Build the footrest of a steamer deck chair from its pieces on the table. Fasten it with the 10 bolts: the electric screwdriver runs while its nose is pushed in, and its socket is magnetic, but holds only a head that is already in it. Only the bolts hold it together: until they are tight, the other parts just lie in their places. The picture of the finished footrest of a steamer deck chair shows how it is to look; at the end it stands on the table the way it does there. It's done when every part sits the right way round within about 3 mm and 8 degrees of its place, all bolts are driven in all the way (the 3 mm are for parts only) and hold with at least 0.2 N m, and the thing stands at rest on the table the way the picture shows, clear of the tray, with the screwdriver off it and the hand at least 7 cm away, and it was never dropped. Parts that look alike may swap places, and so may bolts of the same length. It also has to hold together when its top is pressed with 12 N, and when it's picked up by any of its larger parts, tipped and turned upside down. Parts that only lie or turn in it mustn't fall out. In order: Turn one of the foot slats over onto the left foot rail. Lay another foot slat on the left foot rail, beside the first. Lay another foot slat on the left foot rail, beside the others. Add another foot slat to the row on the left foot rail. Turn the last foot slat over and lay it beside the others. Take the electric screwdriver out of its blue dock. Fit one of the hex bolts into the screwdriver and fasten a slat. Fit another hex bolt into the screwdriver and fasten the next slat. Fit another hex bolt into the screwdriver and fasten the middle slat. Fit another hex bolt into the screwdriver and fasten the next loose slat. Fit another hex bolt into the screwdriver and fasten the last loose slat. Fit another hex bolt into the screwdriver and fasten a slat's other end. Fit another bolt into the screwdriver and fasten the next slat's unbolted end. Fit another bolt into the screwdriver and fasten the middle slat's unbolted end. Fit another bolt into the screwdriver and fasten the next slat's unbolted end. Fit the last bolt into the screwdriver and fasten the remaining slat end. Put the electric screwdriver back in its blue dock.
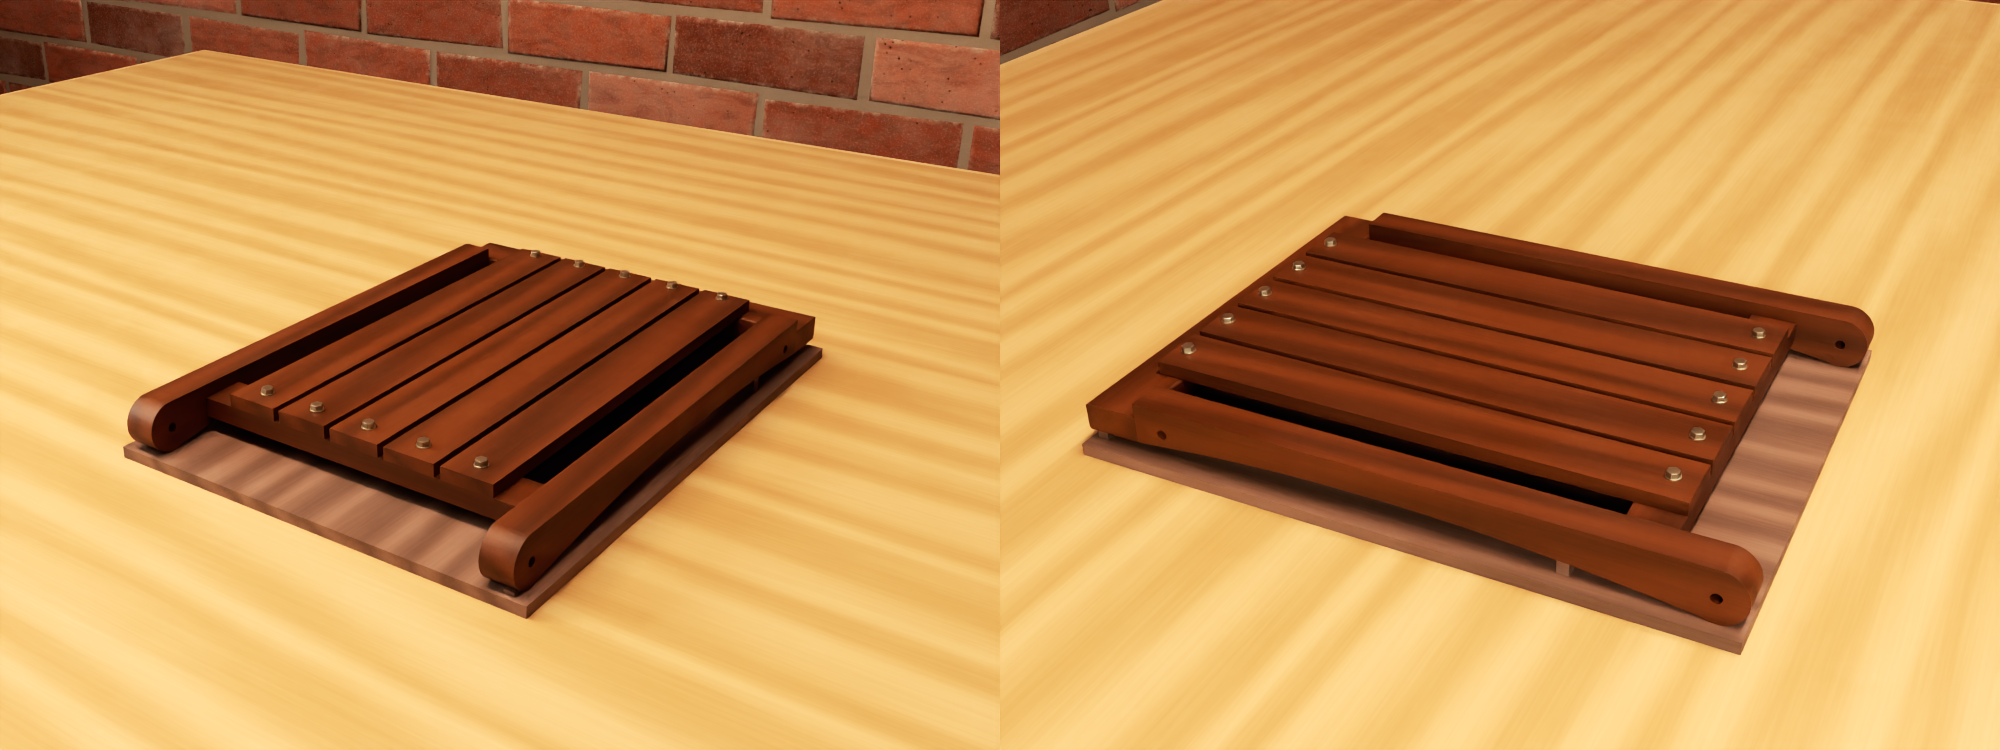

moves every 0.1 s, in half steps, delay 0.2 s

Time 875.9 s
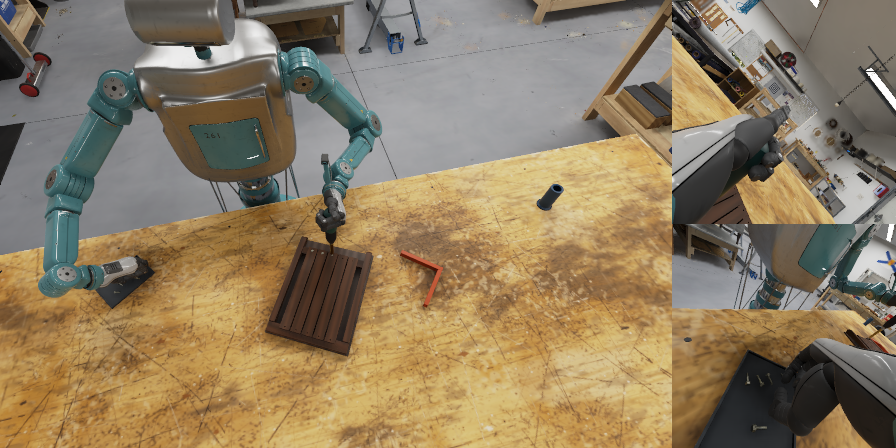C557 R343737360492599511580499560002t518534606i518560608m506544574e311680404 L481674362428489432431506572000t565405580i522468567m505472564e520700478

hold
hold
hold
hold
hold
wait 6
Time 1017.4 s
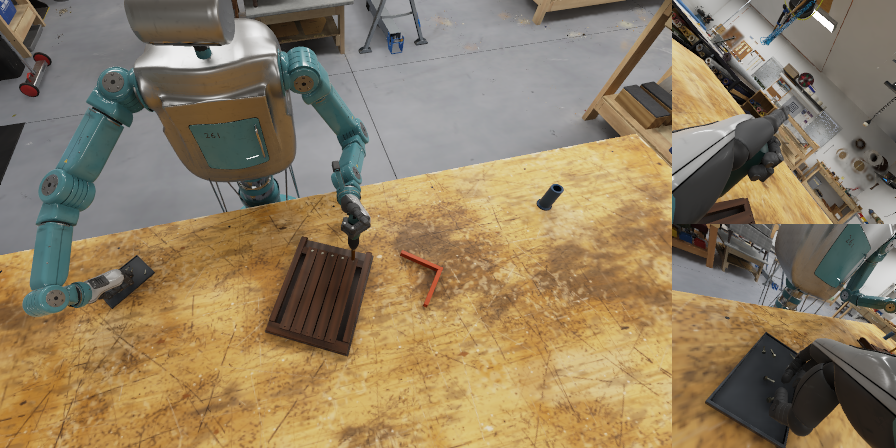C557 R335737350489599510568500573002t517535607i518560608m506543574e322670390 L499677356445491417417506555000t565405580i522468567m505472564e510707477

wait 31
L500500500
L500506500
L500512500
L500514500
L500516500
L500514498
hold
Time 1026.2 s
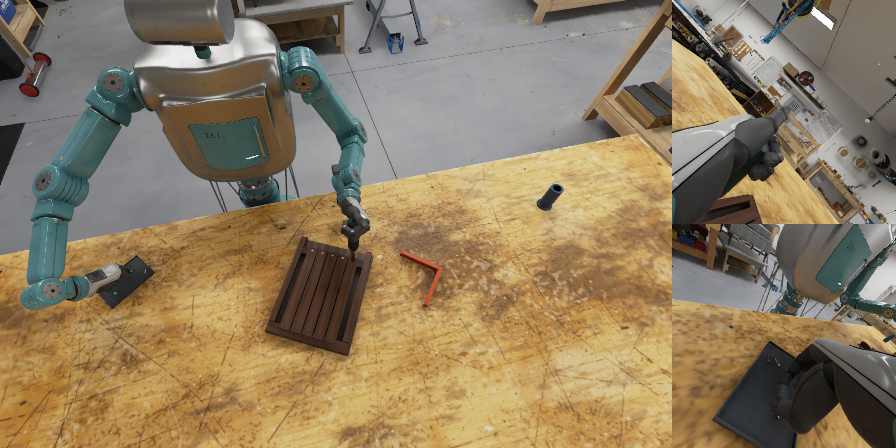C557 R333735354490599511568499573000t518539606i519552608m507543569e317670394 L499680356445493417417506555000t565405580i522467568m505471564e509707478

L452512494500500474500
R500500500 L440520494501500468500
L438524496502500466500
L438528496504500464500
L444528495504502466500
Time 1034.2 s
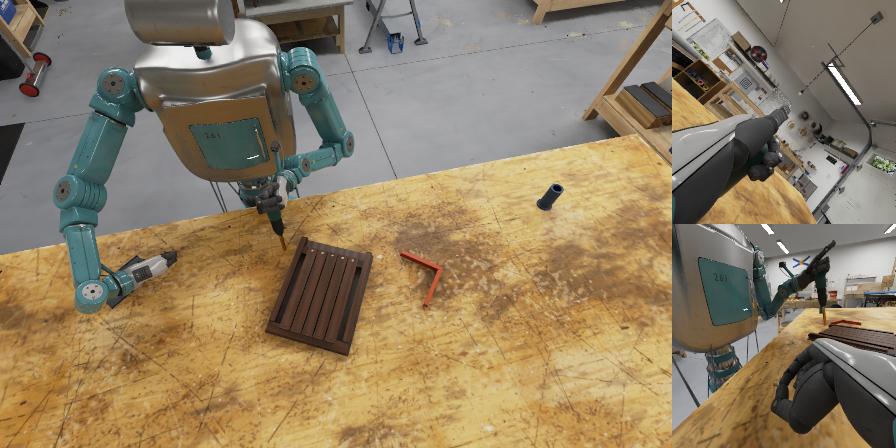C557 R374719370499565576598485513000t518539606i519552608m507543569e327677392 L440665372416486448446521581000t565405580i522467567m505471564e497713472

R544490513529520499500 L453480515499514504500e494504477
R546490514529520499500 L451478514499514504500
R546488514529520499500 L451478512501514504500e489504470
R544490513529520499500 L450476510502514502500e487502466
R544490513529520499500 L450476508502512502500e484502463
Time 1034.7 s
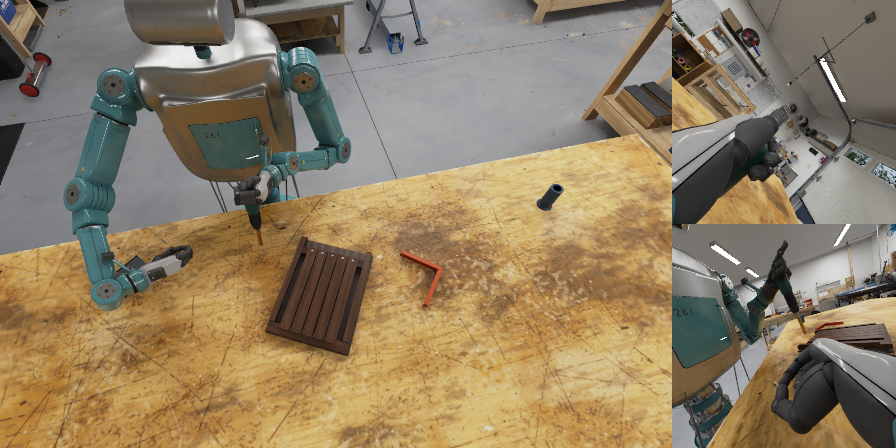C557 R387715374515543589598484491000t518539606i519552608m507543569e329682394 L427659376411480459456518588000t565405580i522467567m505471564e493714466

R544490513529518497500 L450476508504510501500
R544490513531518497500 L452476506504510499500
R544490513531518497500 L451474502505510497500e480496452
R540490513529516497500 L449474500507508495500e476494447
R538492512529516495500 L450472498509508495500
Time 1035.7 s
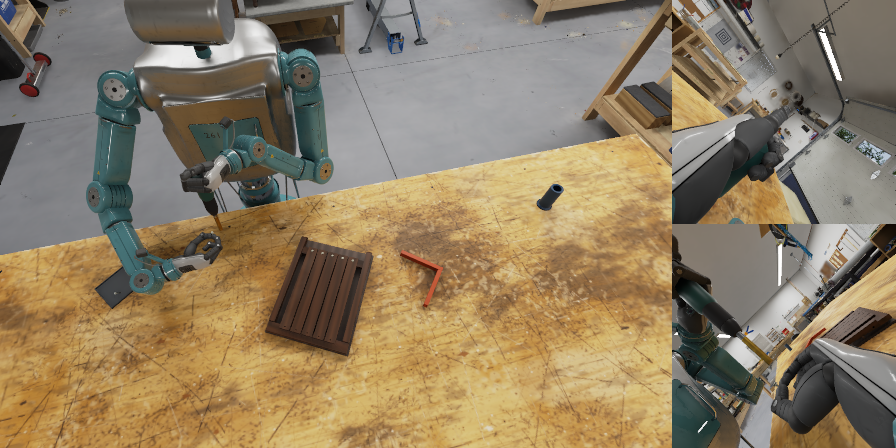C557 R410708380543490590590494456000t518539606i519552608m507543569e332695405 L401647376405488470469508595000t565405580i522467567m505471564e476711441

R519486507514508498500 L487498496e502488474
R512486504510504500500 L494502499e511494484
R508490501
R504492501
hold
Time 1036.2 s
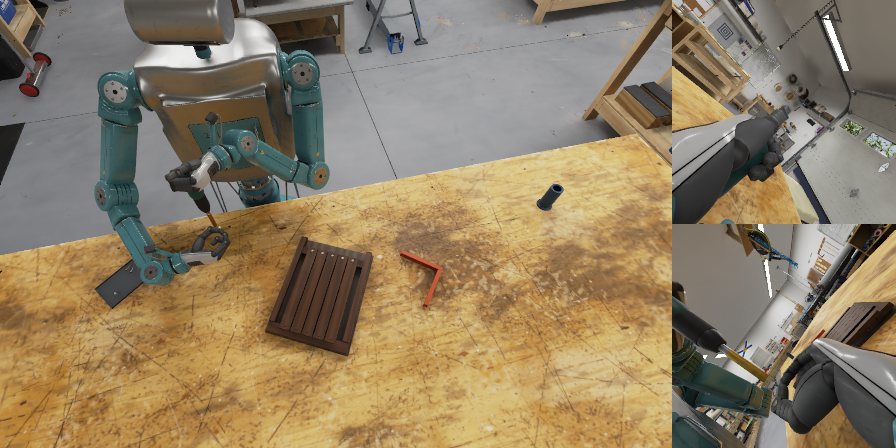C557 R415704382547479586587498451000t518539606i519552608m507543569e332699409 L397646376405492470469505595000t565405580i522467567m505471564e476708435

L500498500
hold
hold
hold
hold
hold
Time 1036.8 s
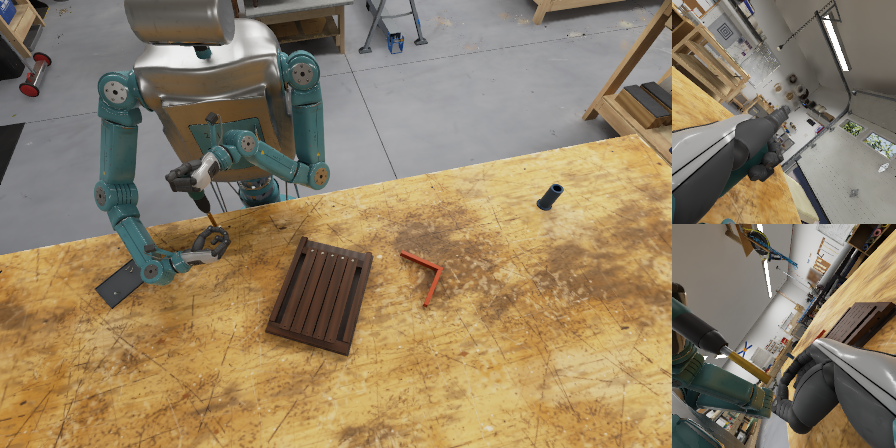C557 R415703382547479586587498451000t518539606i519552608m507543569e332699409 L397646375405492470469505595000t565405580i522467567m505471564e476708435

hold
hold
hold
Ri500499500
hold
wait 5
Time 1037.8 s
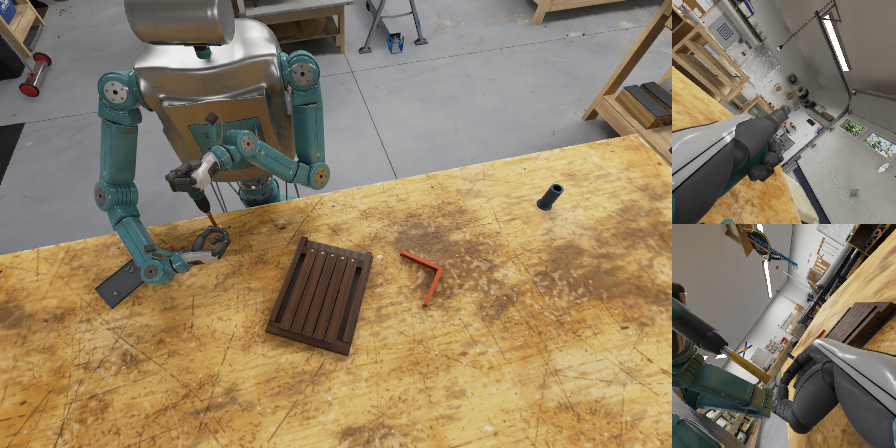C557 R415703382547479586587498451000t518539606i519552608m507543569e332699409 L397646375405492470469505595000t565405580i522467567m505471564e476708435

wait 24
Ri500498499
hold
hold
hold
hold
hold
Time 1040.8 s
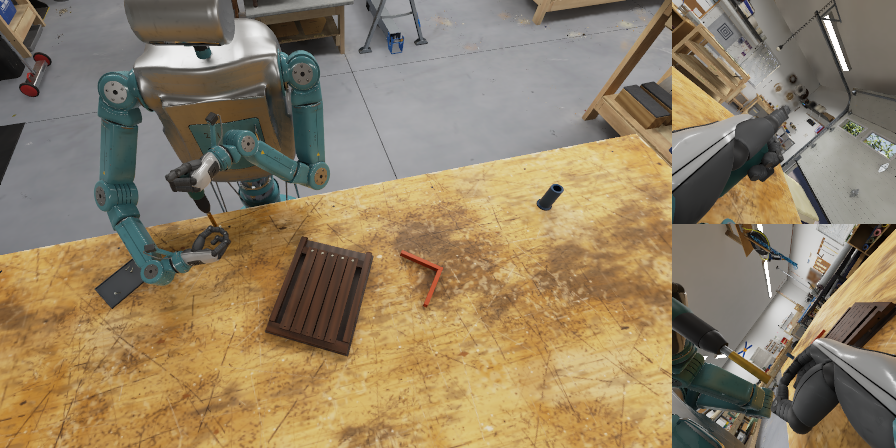C557 R415703382547479586587498451000t518539606i519552608m507543569e332699409 L397646375405492470469505595000t565405580i522467567m505471564e476708435

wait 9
R498500500t501503499
R494498497500502500500t501505498i501496497m500501499
R490494496500506500500t501506497i501495497m500500497e492506511
R490492496500506500500
R490492496500506500500i501494497m500500497
Rm500500497e496506510
R498498500
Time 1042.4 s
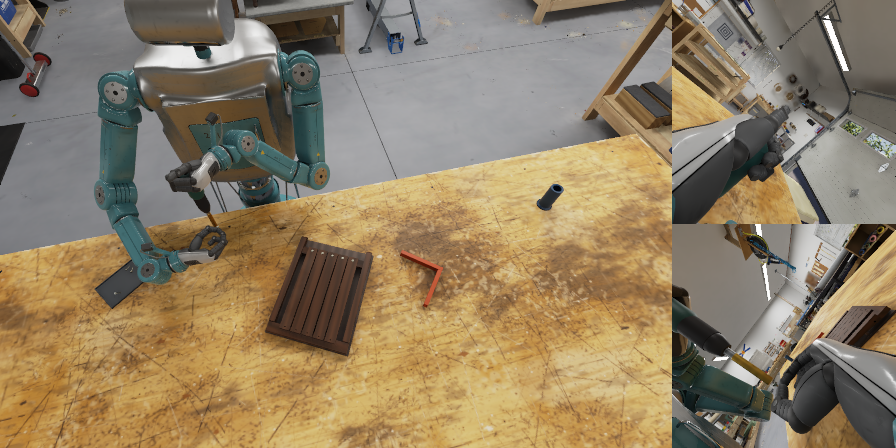C557 R414702381550479584586498448000t518539606i519552608m507543567e329699411 L397646376405492470469505595000t565405580i522467567m505471564e476708435

Rm500501498
hold
Rm500501499
hold
hold
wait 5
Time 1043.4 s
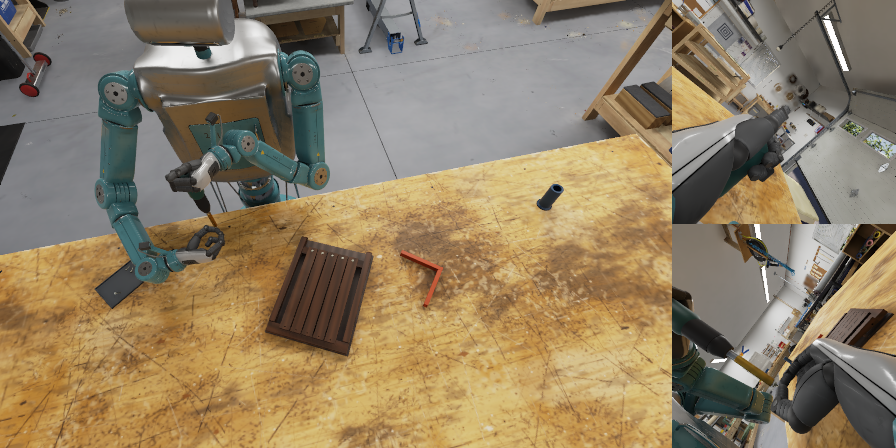C557 R413702381551479583585498447000t518539606i519551608m507545563e330700412 L397646375405492470469505595000t565405580i522467567m505471564e476708435

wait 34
R500500500500498500500
hold
R500498500500498500500
hold
R500496502
hold
R500496500
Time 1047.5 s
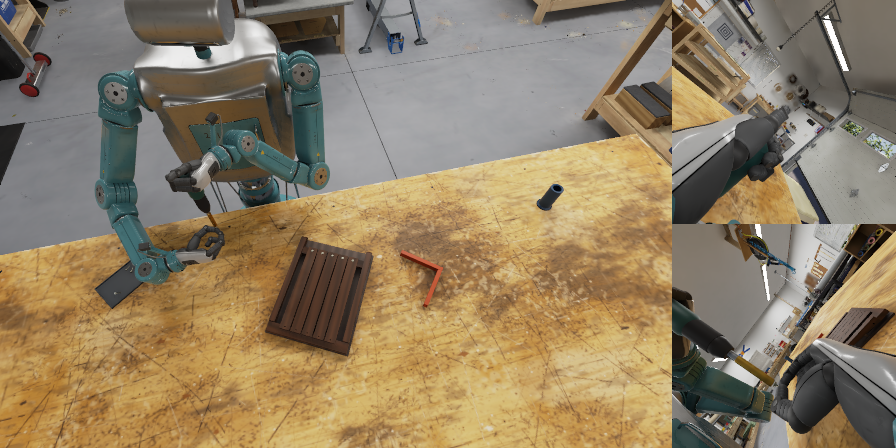C557 R413701380550479584586498448000t518539606i519551608m507545563e330700411 L397646375405492470469505595000t565405580i522467567m505471564e476708435

hold
R500496500
hold
hold
hold
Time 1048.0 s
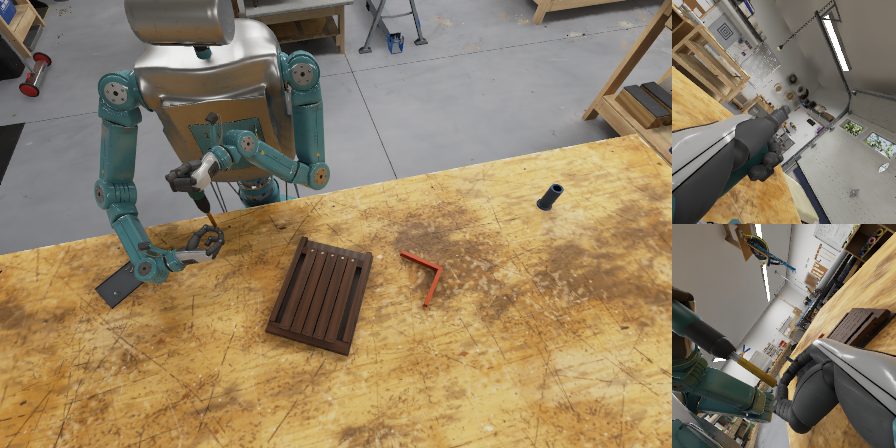C557 R413700381550479584586498448000t518539606i519551608m507545563e330700411 L397646376405492470469505595000t565405580i522467567m505471564e476708435

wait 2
Rt500505497i501496497
R500498500
Rt500504498i501497498
hold
R500500500t500503498m500500501
R500506500i500497498
R500510500m500500502
hold
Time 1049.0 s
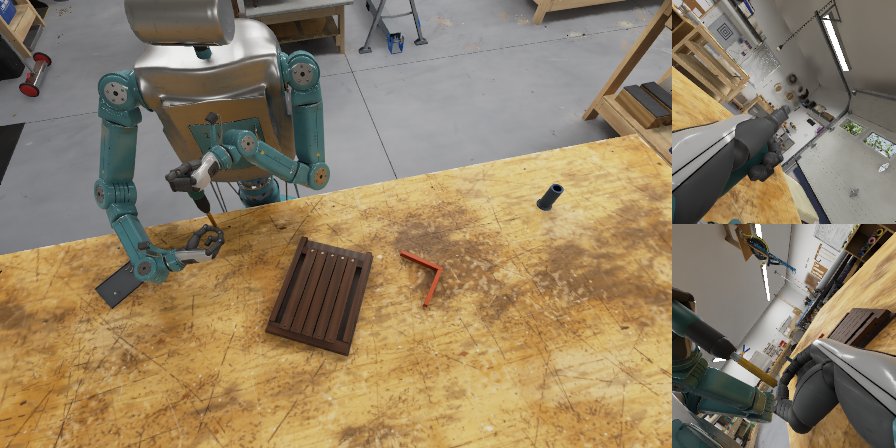C557 R413701381550479584586498448000t517539606i519552608m507545564e330700411 L397646375405492470469505595000t565405580i522467567m505471564e476708435

R500504502m500499502
hold
hold
hold
Rt500501499i500499499
Rt501500500i500499500
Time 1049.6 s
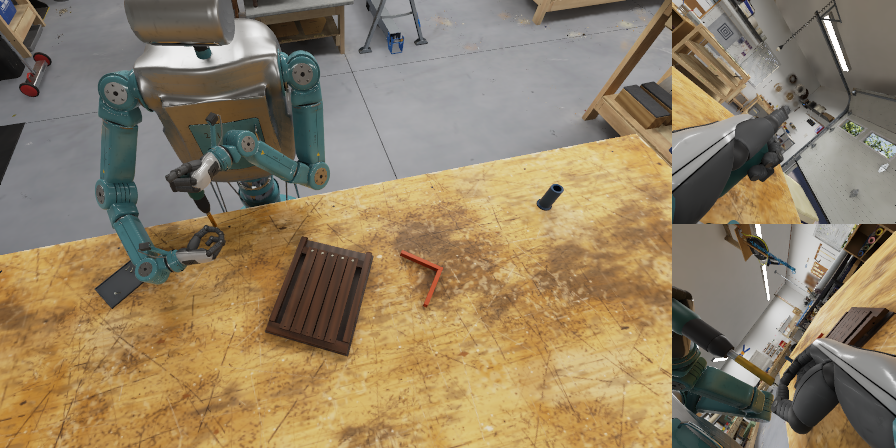C557 R413702381550479584586498448000t518539606i519552608m507544566e330700411 L397646375405492470469505595000t565405580i522467567m505471564e476708435

Rt500499500i500501500
Rt500498500i500502500
R500500500t500497500i500503500
Rt500495500i499507500m500500502
Rt500497500
Rm500500506
Rm500500502
Rm500500502
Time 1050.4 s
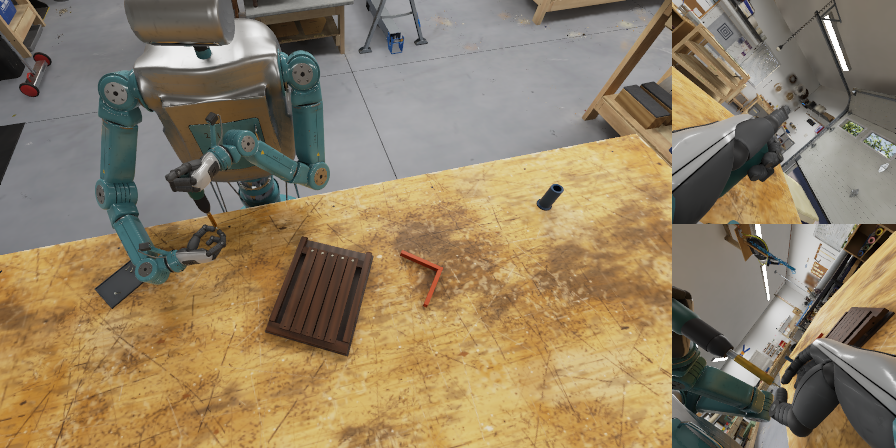C557 R413702381550479584586498448002t517534606i518559608m507544569e330700411 L397646376405492470469505595000t565405580i522467567m505471564e476708435

Rm499500502
Rm499499503
Rm500500502
Rm500500502
hold
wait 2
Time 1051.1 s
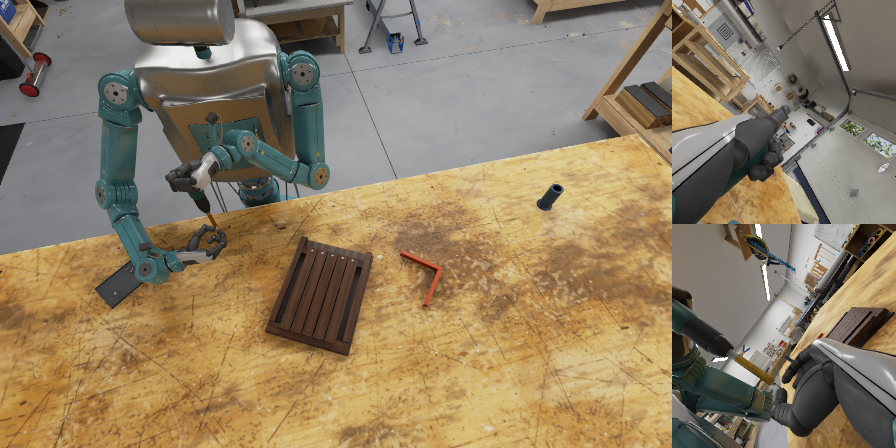C557 R413702381550479584586498448002t517534606i518560608m506543574e330700411 L397646375405492470469505595000t565405580i522467567m505471564e476708435

hold
Rm500501500
hold
hold
hold
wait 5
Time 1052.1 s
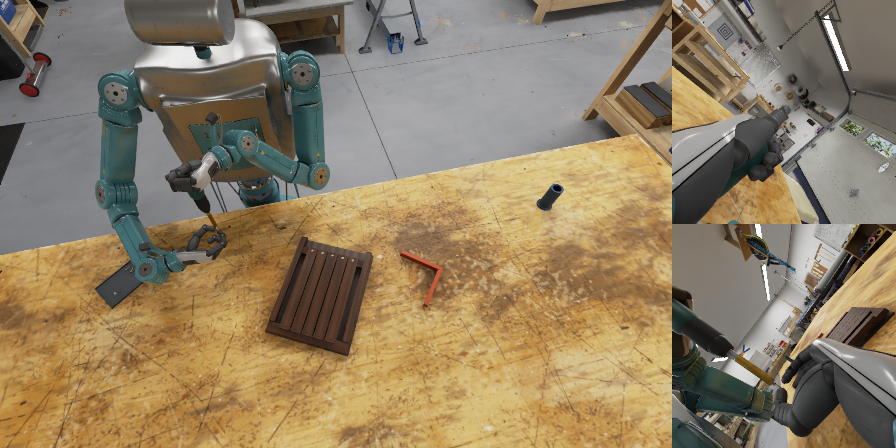C557 R413702381550479584586498448003t517534606i518560608m506544574e330700411 L397646375405492470469505595000t565405580i522467567m505471564e476708435

hold
hold
hold
hold
hold
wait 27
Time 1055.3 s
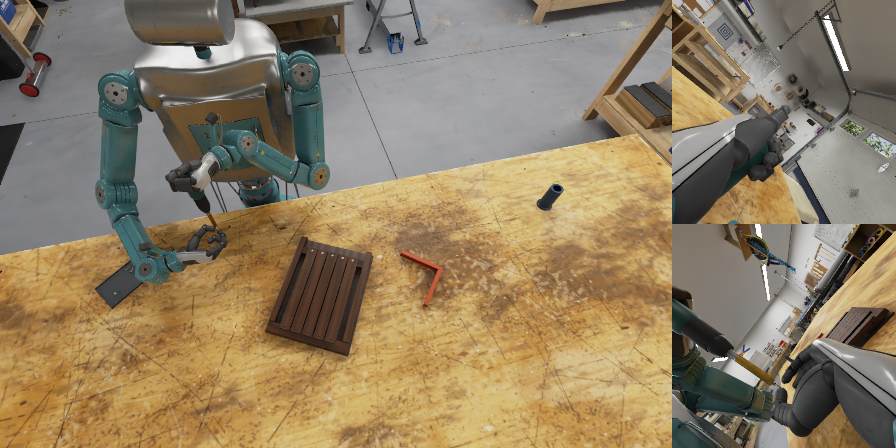C557 R413702381550479584586498448003t517534606i518560608m506544574e330700411 L397646375405492470469505595000t565405580i522467567m505471564e476708435

hold
hold
hold
hold
hold
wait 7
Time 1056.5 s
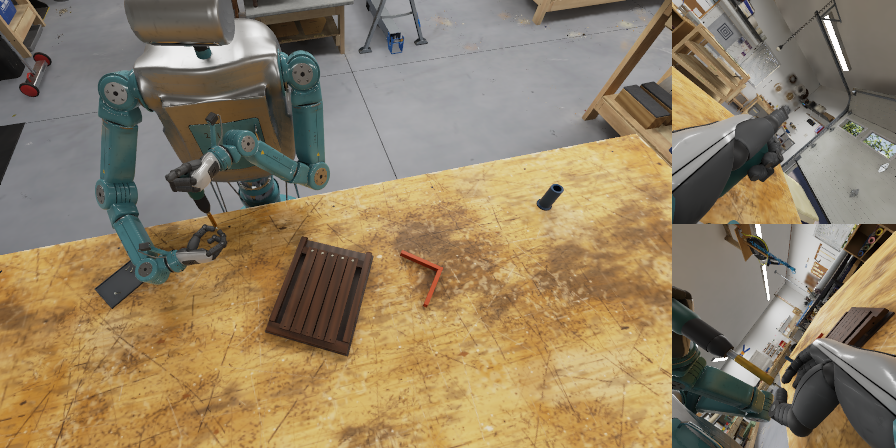C557 R413702381550479584586498448003t517534606i518560608m506544574e330700411 L397646375405492470469505595000t565405580i522467567m505471564e476708435

hold
hold
hold
hold
hold
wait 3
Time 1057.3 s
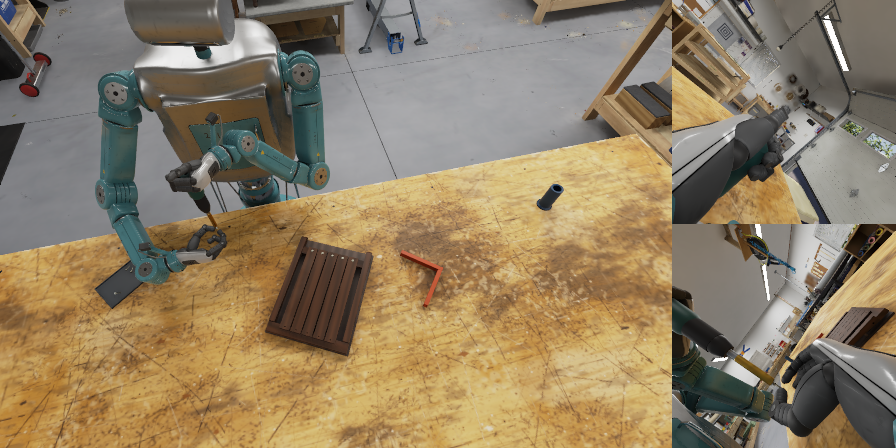C557 R413702381550479584586498448003t517534606i518560608m506544574e330700411 L397646375405492470469505595000t565405580i522467567m505471564e476708435

hold
hold
hold
hold
hold
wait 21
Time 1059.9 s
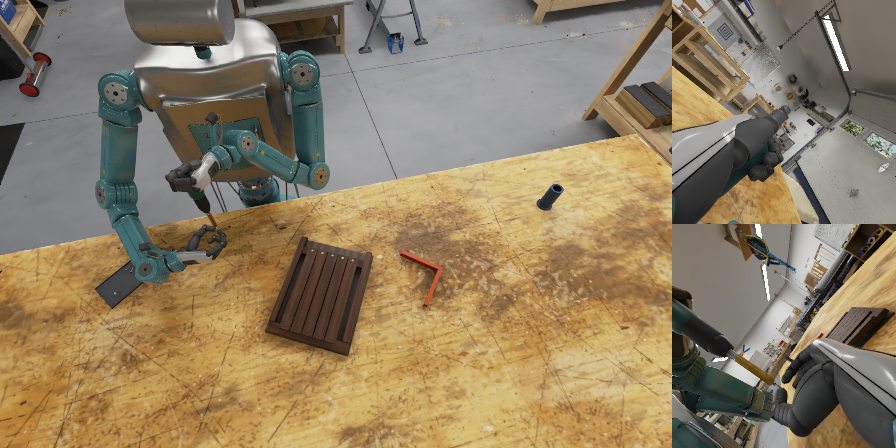C557 R413702381550479584586498448003t517534606i518560608m506544574e330700411 L397646375405492470469505595000t565405580i522467567m505471564e476708435

hold
hold
hold
hold
hold
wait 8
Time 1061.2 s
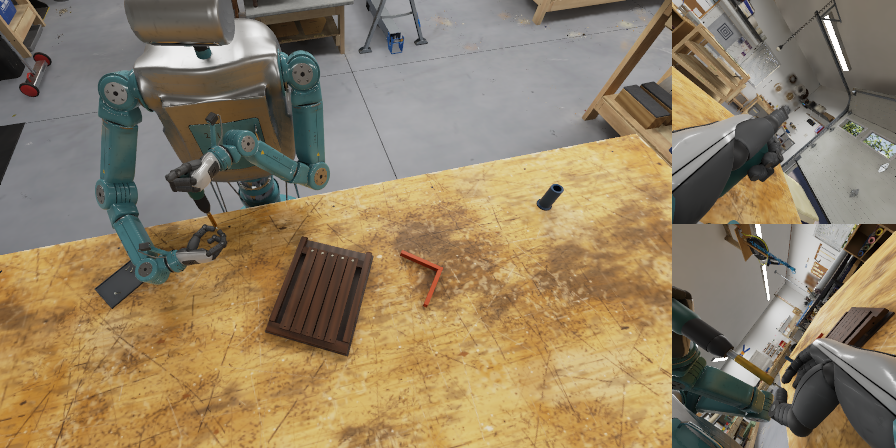C557 R413702381550479584586498448003t517534606i518560608m506544574e330700411 L397646375405492470469505595000t565405580i522467567m505471564e476708435

hold
hold
hold
hold
hold
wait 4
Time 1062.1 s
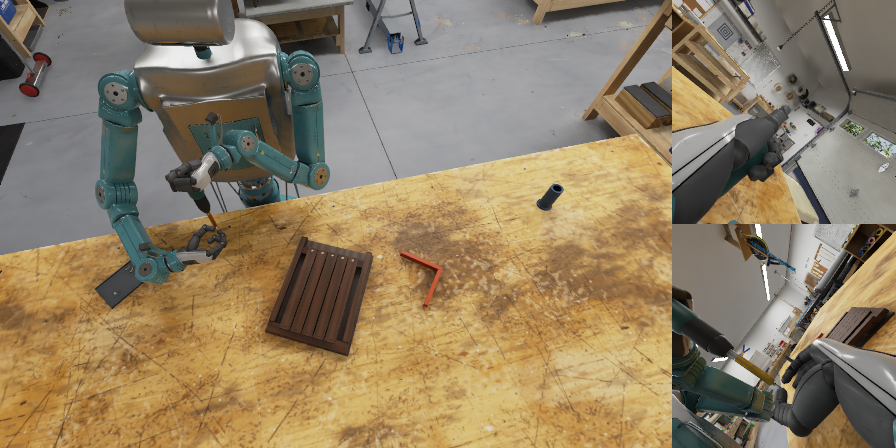C557 R413702381550479584586498448003t517534606i518560608m506544574e330700411 L397646375405492470469505595000t565405580i522467567m505471564e476708435

hold
hold
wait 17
R498502498 L500496500
R497504493 L500492498
R490508488500502502500 L507490493498496498500e502494490
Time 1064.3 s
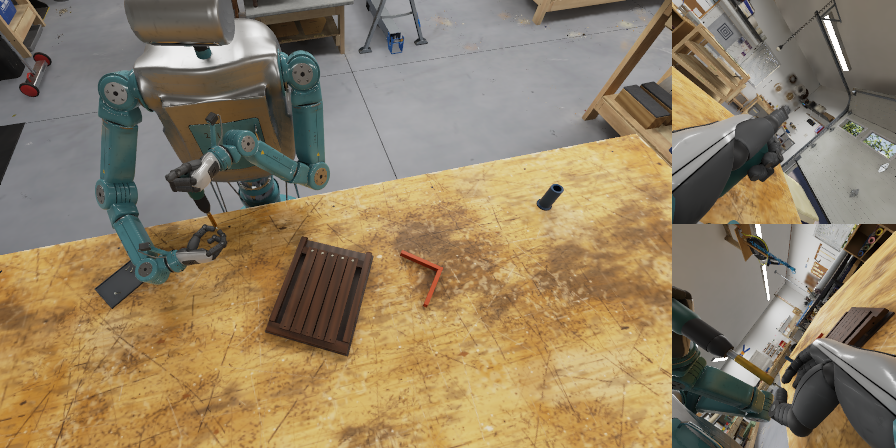C557 R413702381550479584586498448003t517534606i518560608m506544574e330700411 L397646375405492470469505595000t565405580i522467567m505471564e476708435

R479514482499506508500 L517490481496490499500e513490484
R465520480499512516500 L530492468496482499500e519490485
R452522482500520524500 L542498456494474499500e515498496
R441520488498528534500 L552506446492470501500e520498499
R434518493497532542500 L557512438490468500500e520502503
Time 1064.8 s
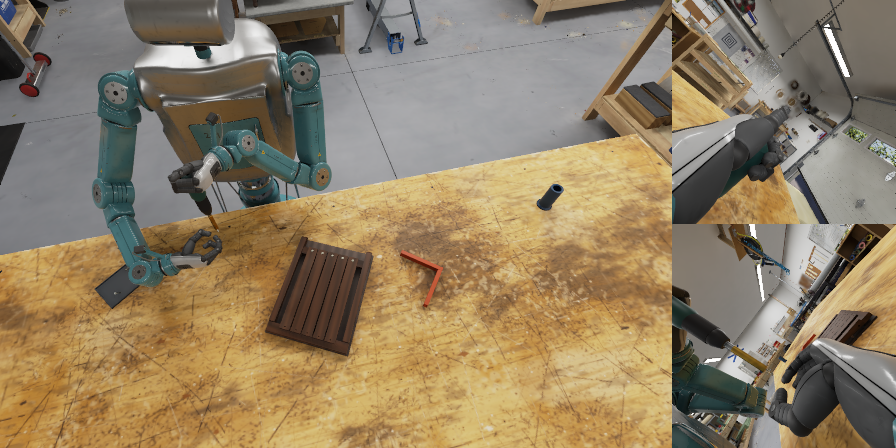C557 R408706376557483581582505443003t517534606i518560608m506544574e324697413 L402644370408491461461507592000t565405580i522467567m505471564e478706433

R432518497499534544500 L561514435492468501500e518500503
R431518499499536544500 L563518435494468501500e522496500
R431516499497536544500 L565518436496470501500
R433516499496536546500 L567520436496472501500e506502503
R435518499498536546500 L567522436498474502500
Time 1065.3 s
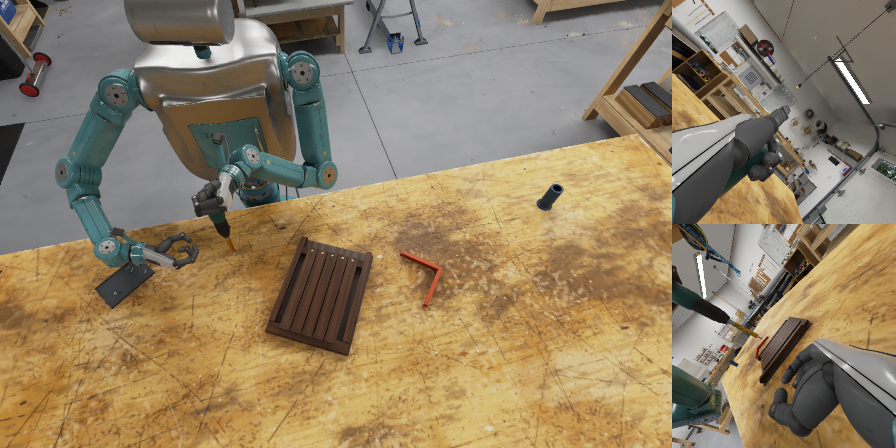C557 R391712374580511559554531422003t517534606i518560608m506544574e298682425 L418647352423486438436513576000t565405580i522467567m505471564e483706433

R437518500498536546500 L569522438500476502500e500502500
R439516498499534544500 L566520442500480502500
R441514498499534542500 L564520444500482502500e503496492
R443514501499532540500 L562520443502482502500
R445514499497532542500 L566520444504482501500
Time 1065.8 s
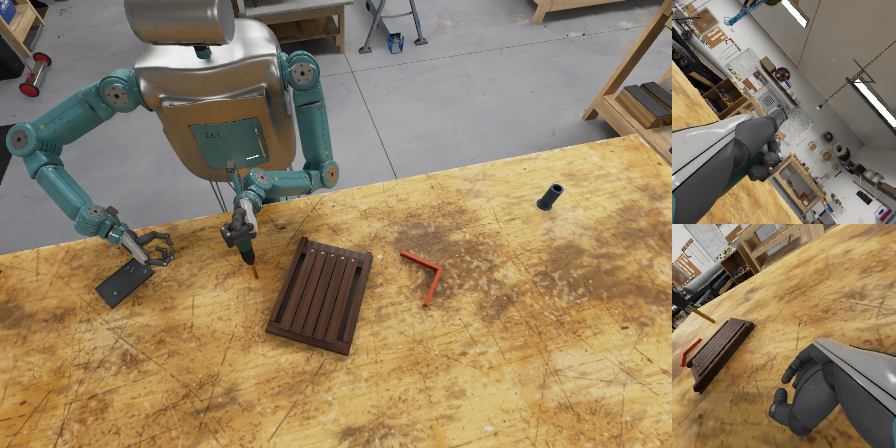C557 R374718373582547532510544411003t517534606i518560608m506544574e284659430 L437653335438482424422513561000t565405580i522467567m505471564e484706433

R444516497497534544500 L568520442504484501500e509488481
R440518494496538546500 L571520441506486501500
R440520494498538546500 L573522441506486501500
R442518495498538546500 L572524443508488501500e514480478
R444520497496536546500 L572524445508490499500
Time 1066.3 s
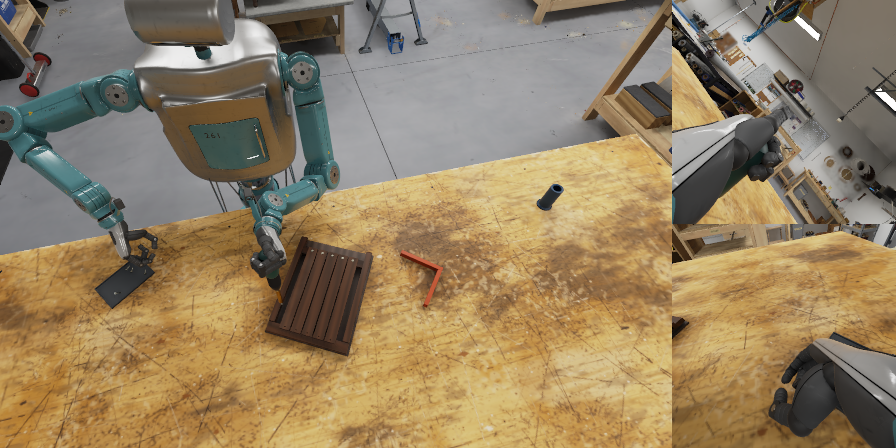C557 R358723372564577508465537414003t517534606i518560608m506544574e282653433 L455659319449483415414510550000t565405580i522467567m505471564e485703429

R444520497496536548500 L576524446508490499500e521476473
R444522497498536546500 L576524446510490500500
R450524496499534542500 L572524447510492500500
R458528497500528536500 L564526454508492499500
R470532499502520527500 L551530464506494499500
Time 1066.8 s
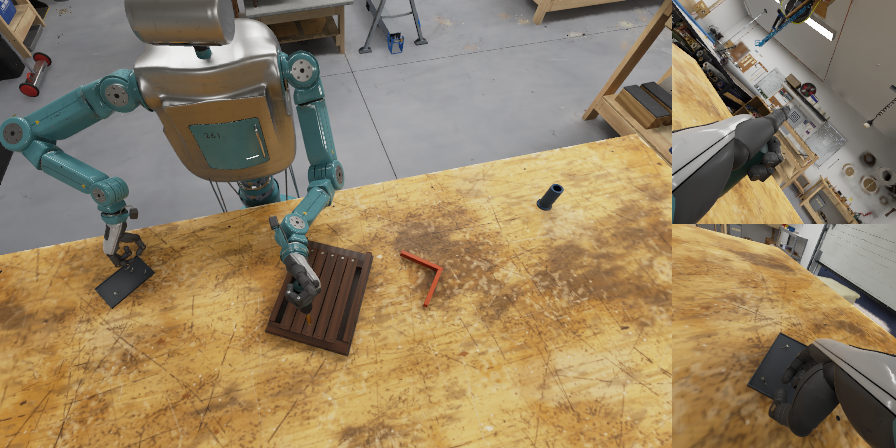C557 R342729370527596490429513431003t517534606i518560608m506544574e286665429 L475666304457489410410506543000t565405580i522467567m505471564e489697422

R482534499501512516500 L533528475506496499500
R492526501501506508500 L516520486
R498518502 L505512495
L500506498
R500504502
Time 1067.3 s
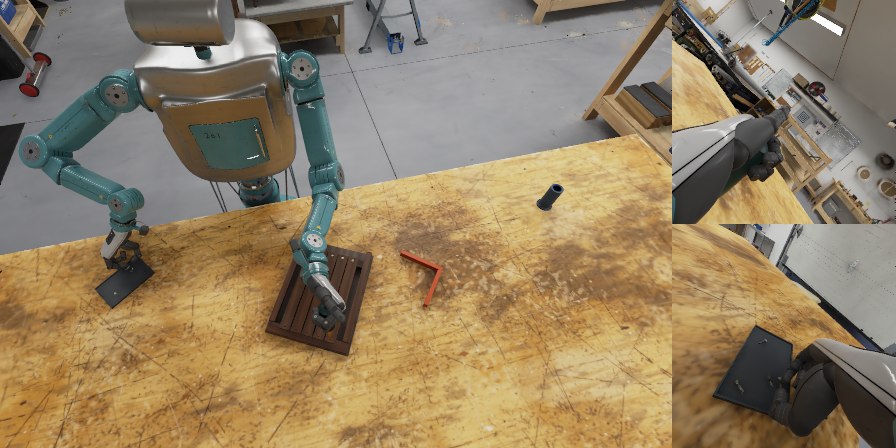C557 R335736370509599488419500442003t517534606i518560608m506544574e290672427 L485673296460492409408505540000t565405580i522467567m505471564e488695419

L498500500502500500500
hold
R500500500
hold
hold
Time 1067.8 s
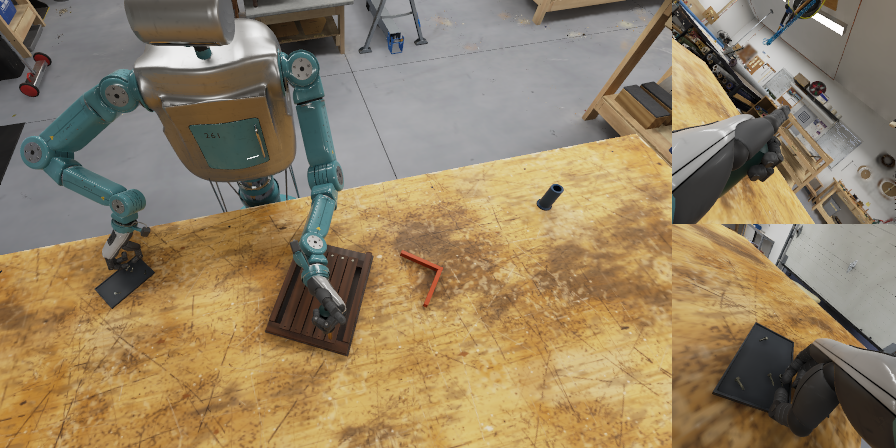C557 R335737370509599488419500442003t517534606i518560608m506544574e290673427 L485673296460492409408505540000t565405580i522467567m505471564e488695419

hold
hold
hold
hold
hold
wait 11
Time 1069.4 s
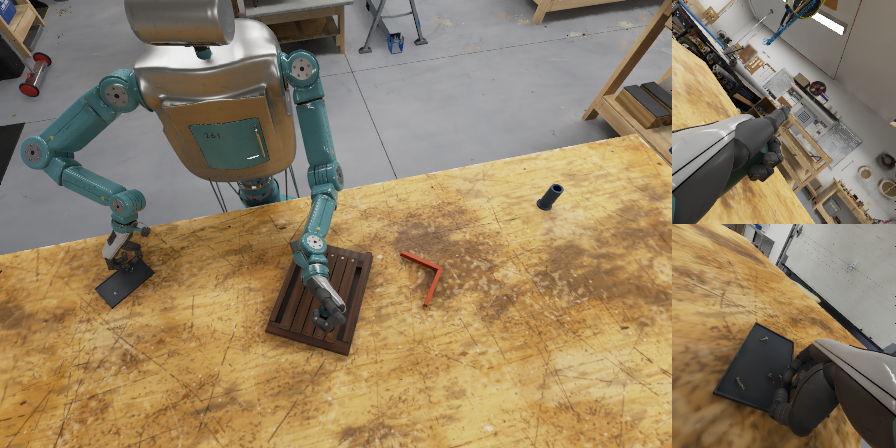C557 R335737370509599488419500442003t517534606i518560608m506544574e290673427 L485673296460492409408505539000t565405580i522467567m505471564e488695419

hold
hold
hold
hold
hold
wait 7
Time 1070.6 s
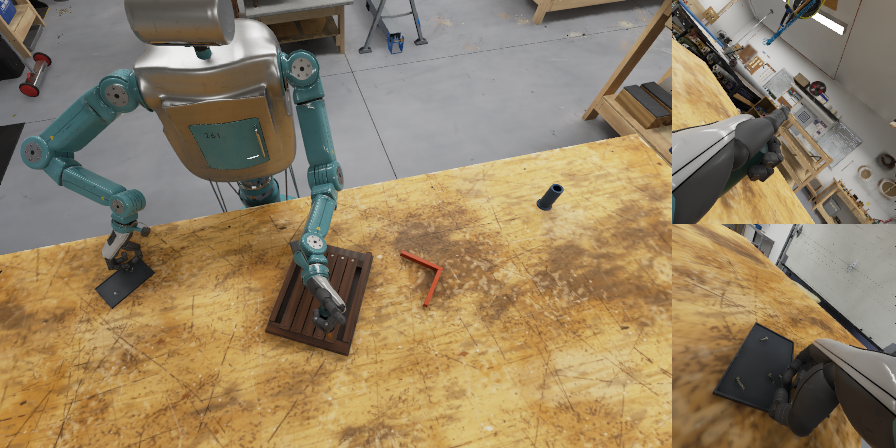C557 R335737370509599488419500442003t517534606i518560608m506544574e290673427 L485673296460492409408505540000t565405580i522467567m505471564e488695419

hold
hold
hold
hold
hold
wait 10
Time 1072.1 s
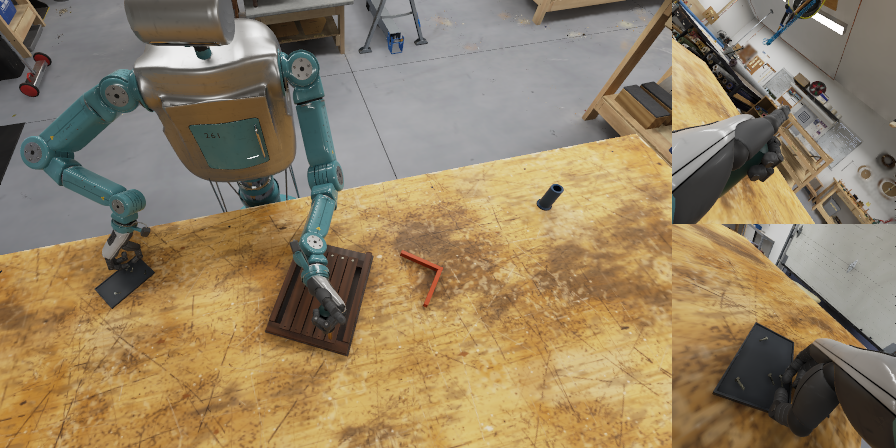C557 R335737370509599488419500442003t517534606i518560608m506544574e290673427 L485673296460492409408505539000t565405580i522467567m505471564e488695419

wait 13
L498502500
L496504499
L496506499
L498504500
L500504500
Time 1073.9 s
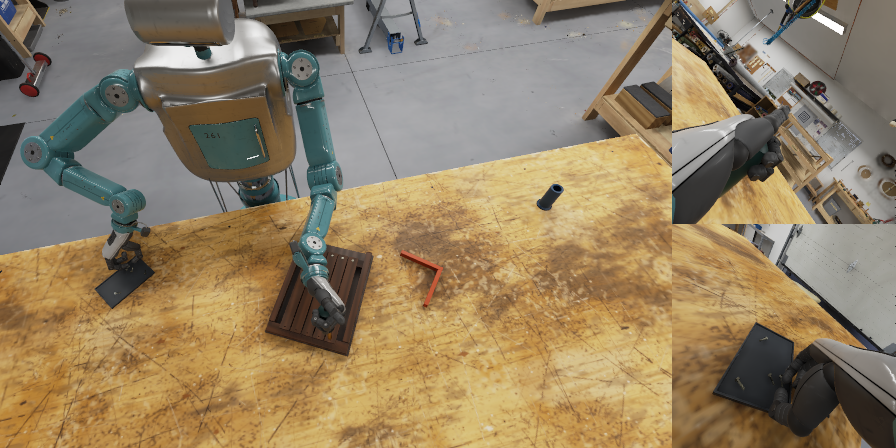C557 R335737370509599488419500442003t517534606i518560608m506544574e290673427 L484674296460493409408505540000t565405580i522467567m505471564e487695419

L500504500
L500504500
L500504500
L500506500
L500508500
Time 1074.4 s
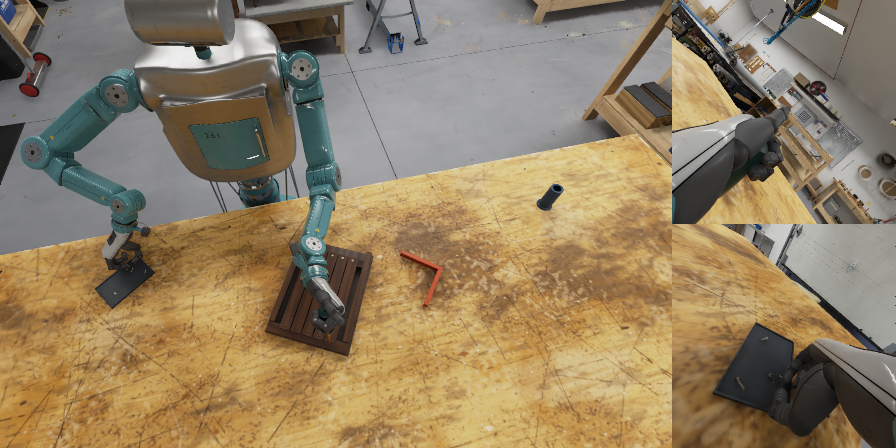C557 R335737370509599488419500442003t517534606i518560608m506544574e290673427 L484676296460492409408505540000t565405580i522467567m505471564e487696419

hold
hold
hold
hold
hold
